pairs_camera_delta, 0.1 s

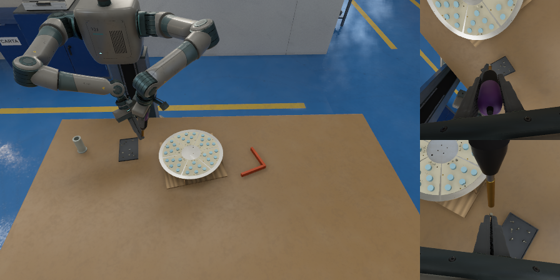R -337 -17 1386, 30 83 48, -82 48 -31, 2. L -287 -82 1225, -23 44 87, -30 81 -50, 35. Base. Camera 1109, 0 -67 -74

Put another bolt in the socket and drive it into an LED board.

R: position x=+10 y=-2 z=-11 rotation rx=-4.1 ry=-6.8 rz=-3.1 grip=+1 | L: position x=-3 y=+5 z=+8 rotation rx=+0.4 ry=-0.2 rz=+0.0 grip=-35 | base forward=+0 left=+0 turn_left=+0.0
